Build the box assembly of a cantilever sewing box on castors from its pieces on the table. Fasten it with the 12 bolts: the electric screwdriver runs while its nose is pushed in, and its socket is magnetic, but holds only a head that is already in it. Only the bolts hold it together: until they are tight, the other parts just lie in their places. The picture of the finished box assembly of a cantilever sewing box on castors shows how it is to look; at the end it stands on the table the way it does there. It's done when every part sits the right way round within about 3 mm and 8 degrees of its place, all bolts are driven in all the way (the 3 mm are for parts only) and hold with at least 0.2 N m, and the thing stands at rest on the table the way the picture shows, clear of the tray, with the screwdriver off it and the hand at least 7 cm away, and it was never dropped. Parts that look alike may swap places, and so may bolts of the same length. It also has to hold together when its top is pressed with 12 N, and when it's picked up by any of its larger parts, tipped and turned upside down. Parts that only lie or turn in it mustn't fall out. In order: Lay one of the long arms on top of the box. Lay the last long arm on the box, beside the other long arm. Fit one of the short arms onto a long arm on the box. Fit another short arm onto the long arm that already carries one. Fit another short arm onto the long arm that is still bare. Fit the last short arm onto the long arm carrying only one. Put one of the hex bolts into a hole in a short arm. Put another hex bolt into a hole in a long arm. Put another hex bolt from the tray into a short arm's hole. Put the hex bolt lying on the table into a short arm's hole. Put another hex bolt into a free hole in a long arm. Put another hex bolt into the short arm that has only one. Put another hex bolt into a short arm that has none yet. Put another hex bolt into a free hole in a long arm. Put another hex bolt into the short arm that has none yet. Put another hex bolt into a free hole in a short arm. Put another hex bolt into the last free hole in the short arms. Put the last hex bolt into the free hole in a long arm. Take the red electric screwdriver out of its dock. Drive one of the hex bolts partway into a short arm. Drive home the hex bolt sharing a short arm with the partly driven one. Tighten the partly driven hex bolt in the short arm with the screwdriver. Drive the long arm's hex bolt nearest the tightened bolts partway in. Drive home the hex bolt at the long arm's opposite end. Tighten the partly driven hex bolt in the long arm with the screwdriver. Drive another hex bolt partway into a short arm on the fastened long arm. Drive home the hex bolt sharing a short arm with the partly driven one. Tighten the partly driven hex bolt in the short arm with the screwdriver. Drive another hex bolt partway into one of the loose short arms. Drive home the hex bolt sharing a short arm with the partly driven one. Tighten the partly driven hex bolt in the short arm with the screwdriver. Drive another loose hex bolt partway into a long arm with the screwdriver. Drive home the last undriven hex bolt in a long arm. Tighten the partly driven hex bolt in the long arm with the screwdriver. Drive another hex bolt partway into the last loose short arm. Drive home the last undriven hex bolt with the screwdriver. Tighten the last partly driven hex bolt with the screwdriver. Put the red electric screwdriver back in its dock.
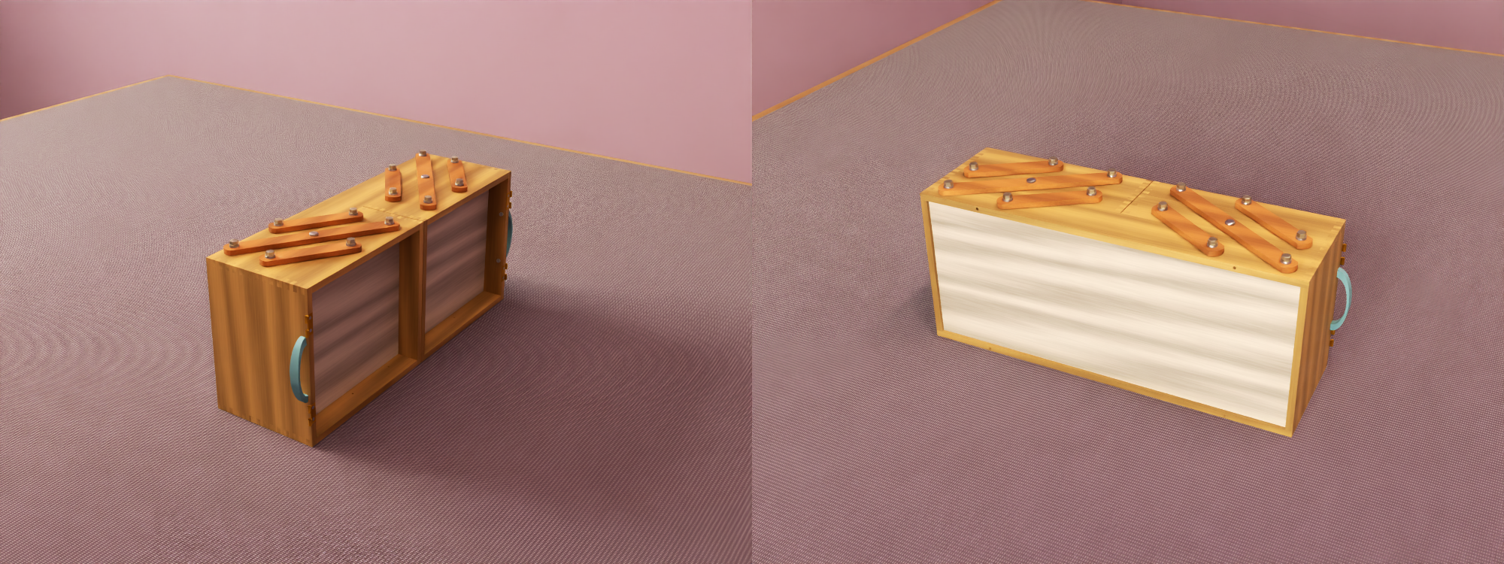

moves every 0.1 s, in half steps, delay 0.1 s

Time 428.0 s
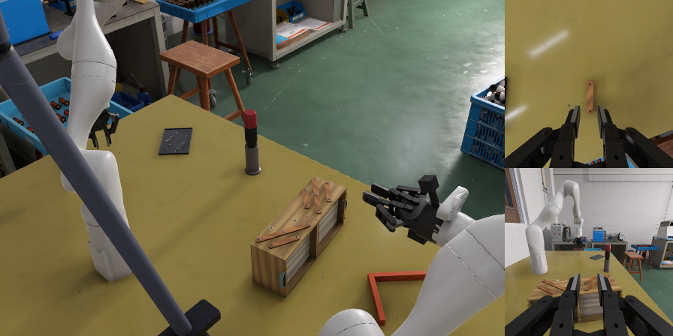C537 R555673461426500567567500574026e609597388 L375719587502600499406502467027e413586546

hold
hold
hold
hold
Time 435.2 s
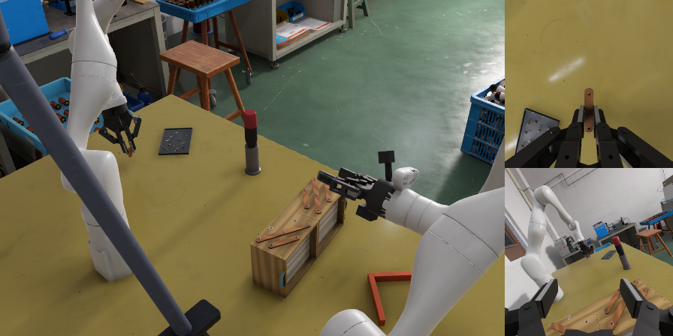C537 R533673481425499567558547566085e601598407 L402713570524595481406517471012e416581540

R448502548476500522500 L591468444479504474500e505498496
R451502548478502519500 L592466442479504474500
R460500540485502513500 L591466444481504473500
R469500531490500507500 L592466445481504473500
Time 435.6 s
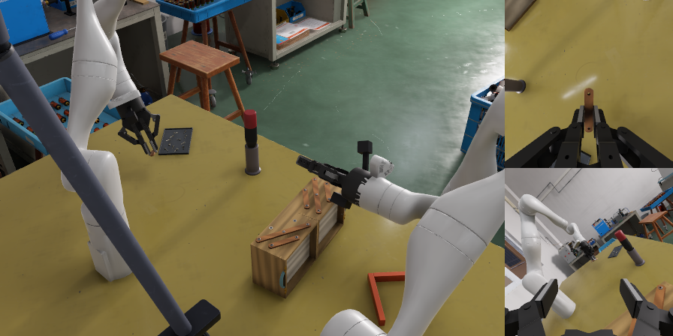C537 R522673492425499567549566557085e596600416 L421706558539586467409530471012e417580538

R480500520495500504500 L592468445481504473500
R487498510 L595466442481504473500
R496500505500502500500 L593466440481504473500
L591466441481504473500
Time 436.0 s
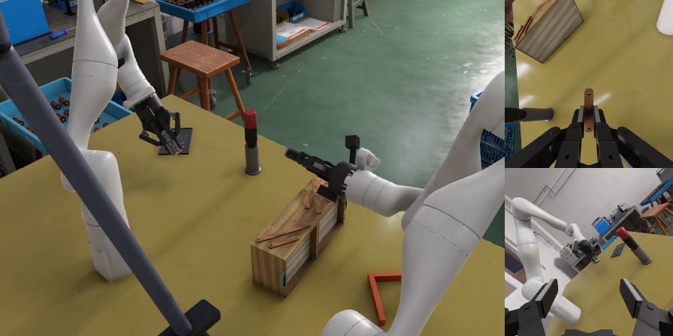C537 R517673496425499566546571553085e593600420 L441699547552572455415542469012e418580538

L589466442481502473500
L590464445482502474500e517510511
L590464445482502474500
L590464445481502473500
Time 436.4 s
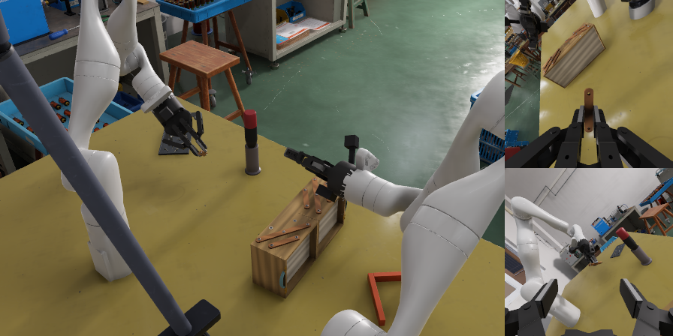C537 R517673496426499567547571553085e593600420 L459691535563555445423553465012e420581539

L592466445482502471500
L594466443483502472500
L592466442482500474500
L589466442482500474500
